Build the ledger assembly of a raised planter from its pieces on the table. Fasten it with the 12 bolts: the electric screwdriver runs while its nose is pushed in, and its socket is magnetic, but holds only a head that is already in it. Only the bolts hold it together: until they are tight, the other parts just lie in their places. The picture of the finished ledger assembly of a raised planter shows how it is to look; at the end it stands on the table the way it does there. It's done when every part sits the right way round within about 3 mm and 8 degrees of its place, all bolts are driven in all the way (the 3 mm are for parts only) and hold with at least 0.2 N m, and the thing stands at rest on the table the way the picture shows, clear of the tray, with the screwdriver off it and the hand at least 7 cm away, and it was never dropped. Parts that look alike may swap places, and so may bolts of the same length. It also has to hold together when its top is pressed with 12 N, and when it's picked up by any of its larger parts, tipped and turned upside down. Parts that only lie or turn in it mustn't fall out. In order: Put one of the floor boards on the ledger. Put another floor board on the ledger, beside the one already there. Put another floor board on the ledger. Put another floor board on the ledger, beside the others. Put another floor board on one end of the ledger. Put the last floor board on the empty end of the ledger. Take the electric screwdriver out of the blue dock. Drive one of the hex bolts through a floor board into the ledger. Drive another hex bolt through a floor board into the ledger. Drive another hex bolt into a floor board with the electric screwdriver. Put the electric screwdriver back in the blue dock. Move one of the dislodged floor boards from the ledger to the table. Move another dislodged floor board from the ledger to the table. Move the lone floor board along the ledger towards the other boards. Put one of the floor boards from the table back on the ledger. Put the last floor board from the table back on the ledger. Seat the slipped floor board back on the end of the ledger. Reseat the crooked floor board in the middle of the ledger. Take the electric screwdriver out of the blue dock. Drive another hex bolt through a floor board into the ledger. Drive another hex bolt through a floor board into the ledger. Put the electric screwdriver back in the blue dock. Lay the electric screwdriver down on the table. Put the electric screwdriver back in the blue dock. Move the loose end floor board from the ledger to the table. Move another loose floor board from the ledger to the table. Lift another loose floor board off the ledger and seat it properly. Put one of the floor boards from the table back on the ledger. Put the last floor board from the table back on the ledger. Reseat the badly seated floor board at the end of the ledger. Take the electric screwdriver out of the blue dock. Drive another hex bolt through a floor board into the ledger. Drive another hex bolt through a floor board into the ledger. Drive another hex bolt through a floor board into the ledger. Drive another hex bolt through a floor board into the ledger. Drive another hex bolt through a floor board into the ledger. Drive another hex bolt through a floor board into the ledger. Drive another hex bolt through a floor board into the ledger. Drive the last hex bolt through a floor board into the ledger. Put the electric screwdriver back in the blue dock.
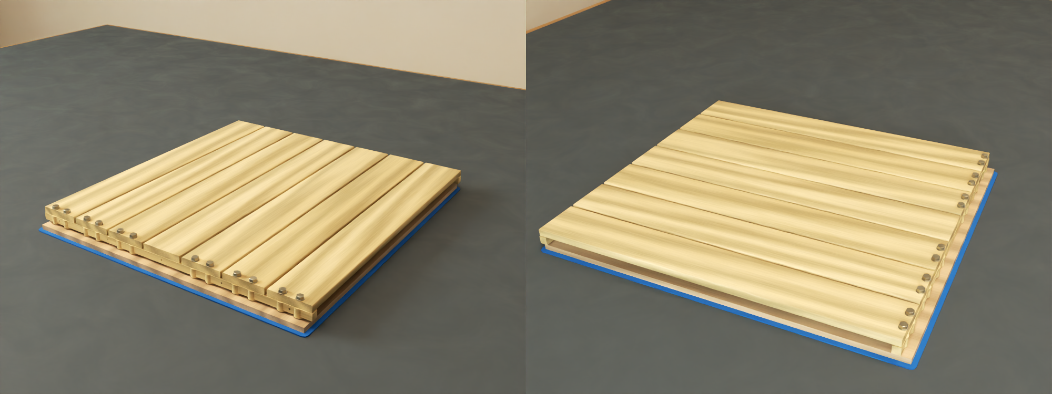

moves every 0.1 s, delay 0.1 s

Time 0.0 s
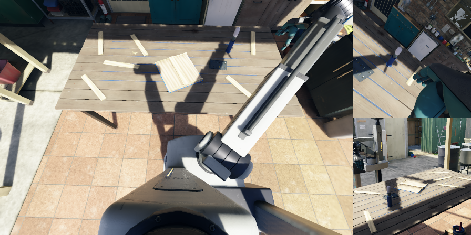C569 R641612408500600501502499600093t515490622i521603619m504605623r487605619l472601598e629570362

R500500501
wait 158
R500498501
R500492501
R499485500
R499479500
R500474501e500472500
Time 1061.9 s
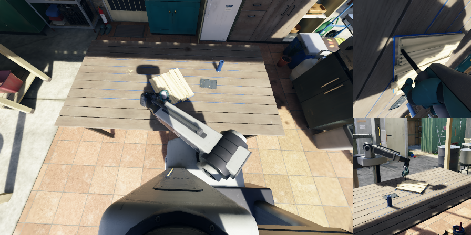C569 R495695360595528511473563573000t537565602i519531573m505529574r492526569l481528564e473652322

hold
hold
hold
hold
Ri499499498
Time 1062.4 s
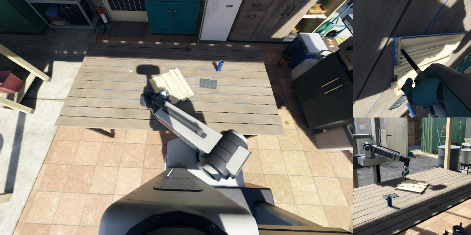C569 R495695360595528511473563573000t537565602i519531573m505529574r492526569l481528564e473652322

hold
hold
hold
hold
Ri500499498
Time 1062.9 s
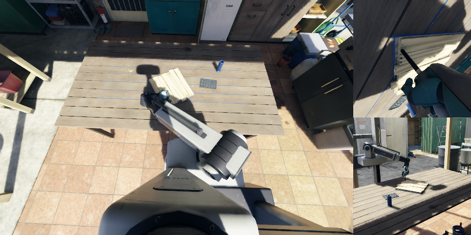C569 R495695360595528511473563573000t537565602i518532573m505529574r492526569l481528564e473652322

hold
Ri501498498
hold
hold
hold
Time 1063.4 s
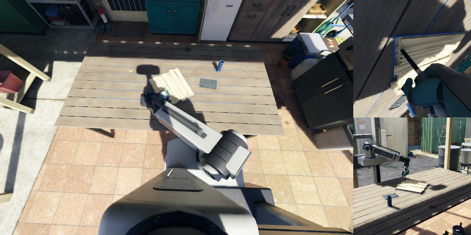C569 R495695360595528511473563573000t537565602i519531574m505529574r492526569l481528564e473652322

Ri500499498
hold
hold
hold
hold
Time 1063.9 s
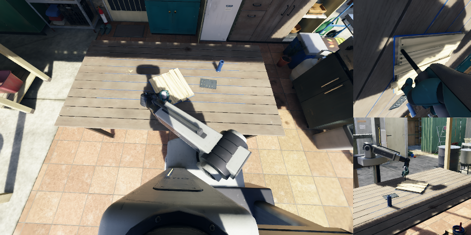C569 R495695360595528511473563573000t537565602i519531574m505529574r492526569l481528564e473652322

hold
hold
hold
Ri500500498
hold
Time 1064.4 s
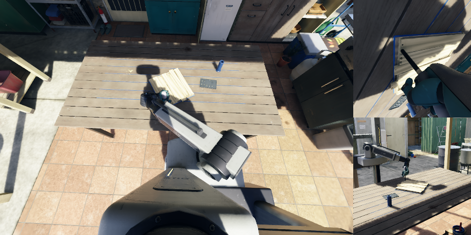C569 R495695360595528511473563573000t537565602i519531574m505529574r492526569l481528564e473652322

hold
R506502506
R506502505
R505503504
R505503504
